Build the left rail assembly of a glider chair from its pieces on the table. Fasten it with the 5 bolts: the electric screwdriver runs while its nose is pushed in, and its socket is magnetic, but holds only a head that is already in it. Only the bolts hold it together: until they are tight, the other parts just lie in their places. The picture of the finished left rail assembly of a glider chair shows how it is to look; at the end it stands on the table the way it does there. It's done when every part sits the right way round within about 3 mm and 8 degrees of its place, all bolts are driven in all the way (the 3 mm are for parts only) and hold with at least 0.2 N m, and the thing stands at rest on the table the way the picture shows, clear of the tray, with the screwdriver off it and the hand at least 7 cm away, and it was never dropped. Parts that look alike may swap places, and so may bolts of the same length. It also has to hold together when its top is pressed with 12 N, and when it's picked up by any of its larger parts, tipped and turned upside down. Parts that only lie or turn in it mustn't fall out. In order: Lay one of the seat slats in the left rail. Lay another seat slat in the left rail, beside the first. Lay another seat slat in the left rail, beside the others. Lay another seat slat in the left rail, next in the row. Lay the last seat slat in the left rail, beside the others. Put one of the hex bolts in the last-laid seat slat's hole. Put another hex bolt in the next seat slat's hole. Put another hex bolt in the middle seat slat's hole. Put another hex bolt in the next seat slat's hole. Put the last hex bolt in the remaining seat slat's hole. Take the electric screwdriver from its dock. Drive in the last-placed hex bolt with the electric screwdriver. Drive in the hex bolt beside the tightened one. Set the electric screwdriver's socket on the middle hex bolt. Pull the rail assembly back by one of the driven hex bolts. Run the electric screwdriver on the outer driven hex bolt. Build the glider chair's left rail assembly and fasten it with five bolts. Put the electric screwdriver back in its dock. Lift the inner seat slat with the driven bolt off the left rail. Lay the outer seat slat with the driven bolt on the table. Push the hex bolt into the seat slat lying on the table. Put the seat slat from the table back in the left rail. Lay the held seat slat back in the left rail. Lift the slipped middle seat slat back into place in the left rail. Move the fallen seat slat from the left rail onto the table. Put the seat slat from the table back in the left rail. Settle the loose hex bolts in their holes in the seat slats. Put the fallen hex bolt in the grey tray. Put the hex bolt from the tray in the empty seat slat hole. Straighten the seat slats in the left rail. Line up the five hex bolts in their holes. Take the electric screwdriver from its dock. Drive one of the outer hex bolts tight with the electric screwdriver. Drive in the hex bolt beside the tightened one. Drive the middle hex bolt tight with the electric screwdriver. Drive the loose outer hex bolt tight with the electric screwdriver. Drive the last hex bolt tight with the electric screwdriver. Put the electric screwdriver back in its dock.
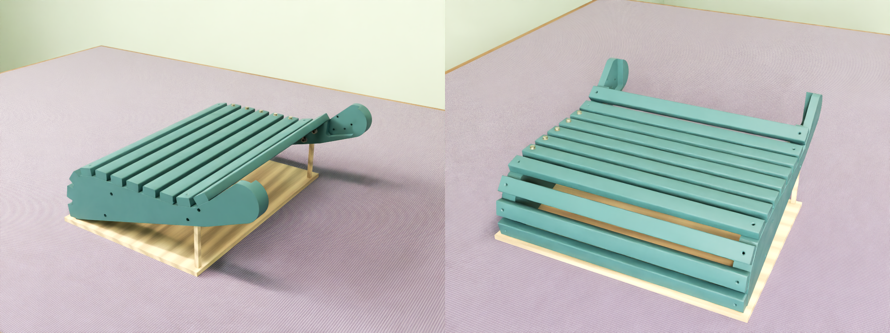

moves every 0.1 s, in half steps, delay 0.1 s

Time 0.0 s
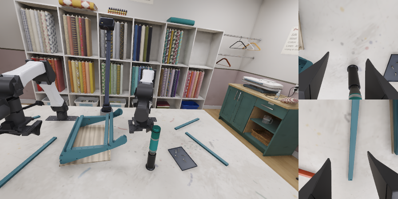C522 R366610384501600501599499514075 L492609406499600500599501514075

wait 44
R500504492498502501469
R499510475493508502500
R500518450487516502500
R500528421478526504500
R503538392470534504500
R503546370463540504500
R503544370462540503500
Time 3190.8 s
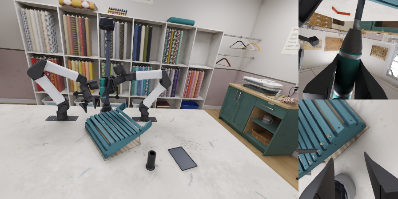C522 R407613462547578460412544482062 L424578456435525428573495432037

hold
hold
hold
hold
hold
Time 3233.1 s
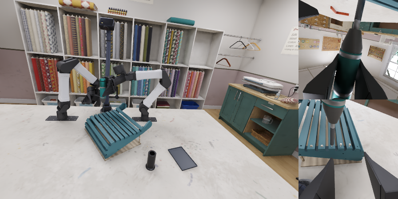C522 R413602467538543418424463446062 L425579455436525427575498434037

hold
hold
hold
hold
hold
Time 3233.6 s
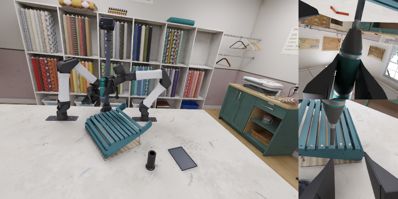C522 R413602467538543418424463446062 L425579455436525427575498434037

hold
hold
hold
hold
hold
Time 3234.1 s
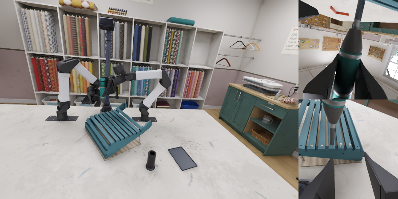C522 R413602467538543418424463446062 L425579455436525427575498434037

hold
hold
hold
hold
hold
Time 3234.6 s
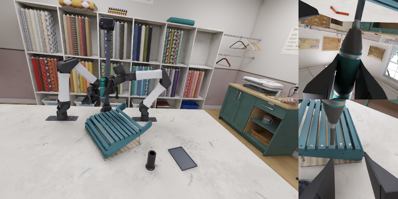C522 R413602467538543418424463446062 L425579455436525427575498434037

hold
hold
hold
hold
hold
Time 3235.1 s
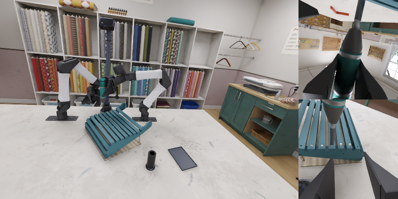C522 R413602467538543418424463446062 L425579455436525427575498434037

hold
hold
hold
hold
hold
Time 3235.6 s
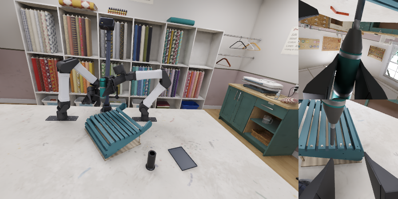C522 R413602467538543418424463446062 L425579455436525427575498434037

L491448495498496522500
L495434496498496529500
L497424495497496532500
L499416496496496534500
L500414494496494536500
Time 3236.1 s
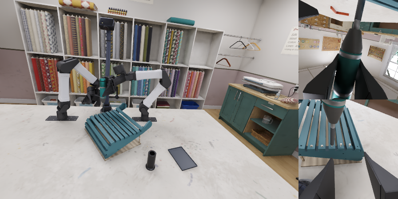C522 R413602467538543418424463446062 L425579455436525427575498434037

L502414494
hold
L498422491495492532500
L495430490495492530500
L490436491496492526500
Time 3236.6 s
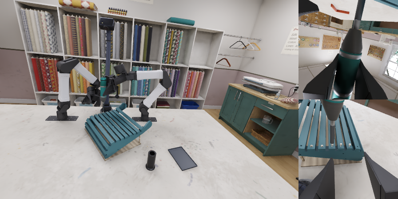C522 R413602467538543418424463446062 L426577455436524427575499434037

L488440492
L486442492497494524500
L486448492496494522500
L485456494496494520500
L485460494497496516500
L485466494497496516500
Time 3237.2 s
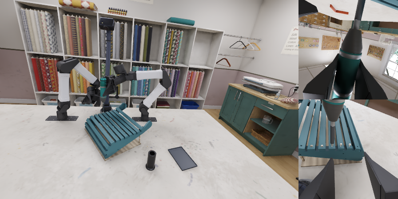C522 R413602467538543418424463446062 L425578455437524427575498434037

L487466494497496516500
hold
hold
hold
hold
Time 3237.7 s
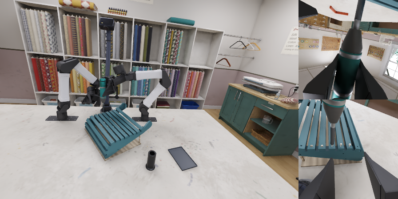C522 R413602467538543418424463446062 L425579455437525427575498434037

hold
hold
hold
hold
hold
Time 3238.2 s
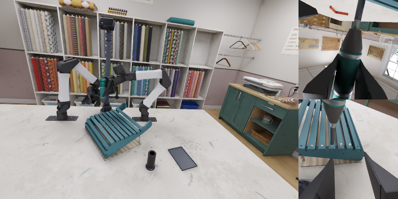C522 R413602467538543418424463446062 L425579455437525427575498434037

hold
hold
hold
hold
hold
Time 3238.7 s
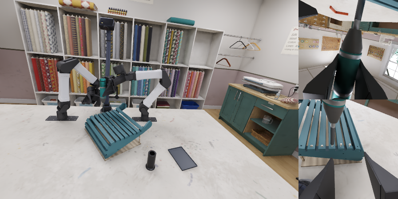C522 R413602467538543418424463446062 L425579455437525427575498434037

hold
hold
hold
hold
hold
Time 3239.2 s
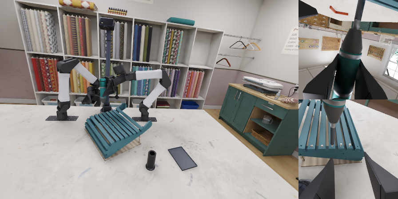C522 R413602467538543418424463446062 L425579455437525427575498434037

hold
hold
hold
hold
hold
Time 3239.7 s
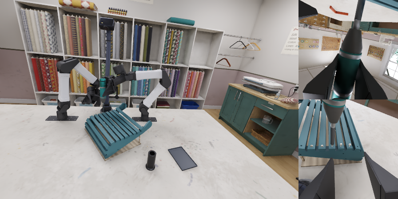C522 R413602467538543418424463446062 L425579455437525427575498434037

hold
hold
hold
hold
hold
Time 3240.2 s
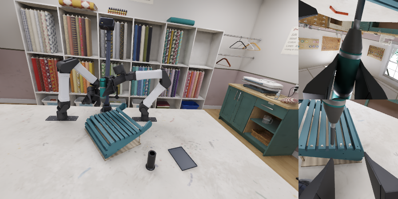C522 R413602467538543418424463446062 L425579455437525427575498434037

hold
hold
hold
hold
hold
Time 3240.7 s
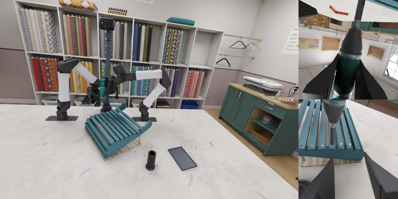C522 R413602467538543418424463446062 L425579455437525427575498434037

hold
hold
hold
hold
hold
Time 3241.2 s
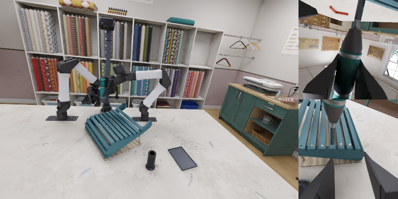C522 R413602467538543418424463446062 L425579455437525427575498434037

hold
hold
hold
hold
hold
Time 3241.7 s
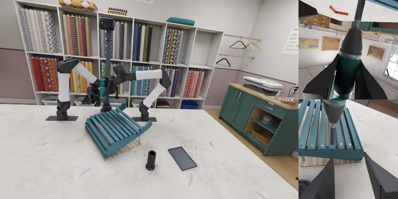C522 R413602467538543418424463446062 L425579455437525427575498434037

hold
hold
L489452495498496520500
L493438494496496526500
L495426494497496530500
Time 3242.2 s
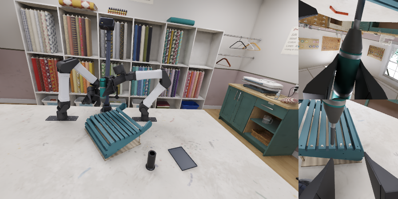C522 R413602467538543418424463446062 L425579455437525427575498434037

L497418495496496534500
L497414495496496536500
hold
L497416495
hold
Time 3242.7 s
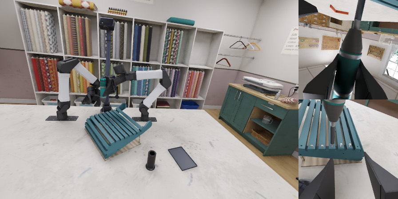C522 R413602467538543418424463446062 L425577455437524427575499434037

L491426495497496530500
L487436494496496528500
L485444495497496524500
L483452495498496520500
L483460495497496518500
L483468495498496514500
L485466495
hold
